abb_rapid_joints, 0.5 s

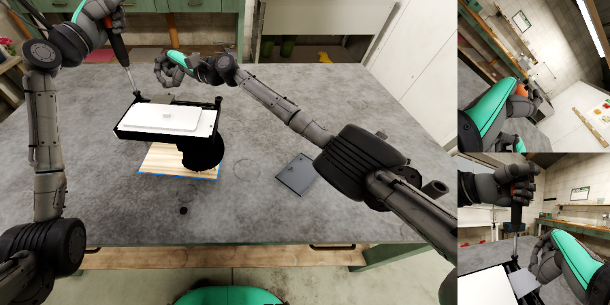R joints 71 1 -57 51 104 -29 -21, 651 192 238, 0 77 -64, 73 44 52, 0, tips 18 42 106, 19 53 107, 6 45 65, -10 43 58, -22 41 52. L joints 40 16 5 97 61 -42 54, 668 204 413, 46 -89 9, -88 -46 -11, 0, tips 36 -63 103, 20 -36 70, 6 -35 69, -9 -32 64, -22 -32 59. Torso joints 243. Base. Camera 137 -1 530, 64 -1 -77, -1 -100 0
T_ROB_R: MoveAbsJ [71.4,1.2,-57.1,50.6,104.2,-28.8,-20.8], vmax, fine, tool0;
T_ROB_R: g_MoveTo 0.0;
T_ROB_R: Set_thumb [17.5,41.7,105.8];
T_ROB_R: Set_index [19.2,52.6,107.1];
T_ROB_R: Set_middle [6.3,44.8,64.6];
T_ROB_R: Set_ring [-10.3,42.5,57.6];
T_ROB_R: Set_little [-21.6,41.1,52.3];
T_ROB_L: MoveAbsJ [39.7,15.7,5.0,96.8,60.9,-41.7,53.8], vmax, fine, tool0;
T_ROB_L: g_MoveTo 0.0;
T_ROB_L: Set_thumb [35.7,-63.4,102.8];
T_ROB_L: Set_index [19.7,-36.2,69.6];
T_ROB_L: Set_middle [5.6,-34.8,69.3];
T_ROB_L: Set_ring [-9.0,-32.0,63.5];
T_ROB_L: Set_little [-21.9,-32.2,58.7];
Set_torso [243.0];
Set_base [0.0,0.0,0.0];

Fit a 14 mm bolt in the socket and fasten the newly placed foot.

T_ROB_R: MoveAbsJ [71.4,1.1,-57.1,50.5,104.2,-28.8,-20.9], vmax, fine, tool0;
T_ROB_R: g_MoveTo 0.4;
T_ROB_R: Set_thumb [18.3,45.0,104.1];
T_ROB_R: Set_index [19.8,49.6,105.5];
T_ROB_R: Set_ring [-10.6,42.0,57.3];
T_ROB_R: Set_little [-21.2,41.1,52.2];
T_ROB_L: MoveAbsJ [39.6,15.8,5.0,96.7,61.1,-41.8,53.4], vmax, fine, tool0;
T_ROB_L: Set_thumb [34.3,-65.0,102.2];
T_ROB_L: Set_index [21.6,-45.2,55.6];
T_ROB_L: Set_middle [5.5,-43.8,59.3];
T_ROB_L: Set_ring [-9.0,-44.1,53.7];
T_ROB_L: Set_little [-21.9,-40.2,49.2];
Set_base [0.0,-0.2,0.0];
